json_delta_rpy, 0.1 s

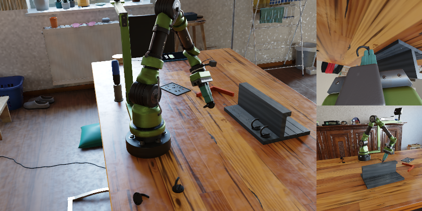R 298 158 841, 18 -54 -82, 76 61 -24, 3. Camera -171 -1057 1447, 18 88 -44, 97 -22 -4

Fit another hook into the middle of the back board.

{"arm": {"position": {"x": 5.2, "y": -13.1, "z": -1.9}, "rotation": {"roll": -4.2, "pitch": 3.5, "yaw": 6.1}, "grip": 0.00}}
